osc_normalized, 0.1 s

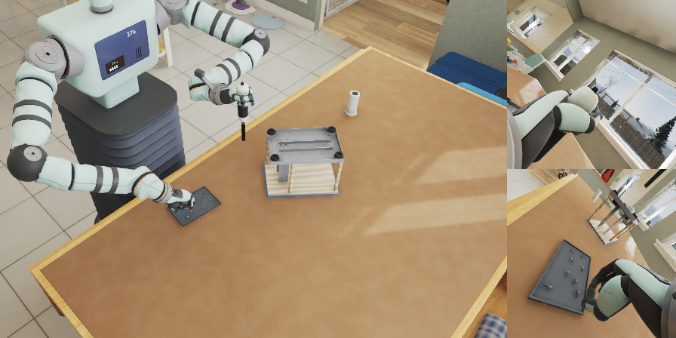R 445 -140 802, 0 0 -100, 52 85 0, 0, tips 16 35 86, 17 45 87, 5 36 56. L 541 49 1146, 81 -57 13, -56 -82 -12, 0, tips 30 -52 87, 16 -28 65, 5 -27 63. Base. Camera 1162 -674 1892, -44 54 -72, 77 64 1

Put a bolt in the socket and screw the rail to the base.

[-0.014, -0.030, -0.021, 0.008, -0.003, 0.109, 0.85, 0.001, -0.002, 0.009, -0.001, -0.001, 0.006, 0.000, 0.000, 0.000, 0.000, 0.000, 0.000, 0.000, 0.000, 0.000, 1.00, 0.000, 0.000, 0.000, 0.000, 0.000, 0.000, 0.000, 0.000, 0.000, 0.000, 0.000, 0.000]
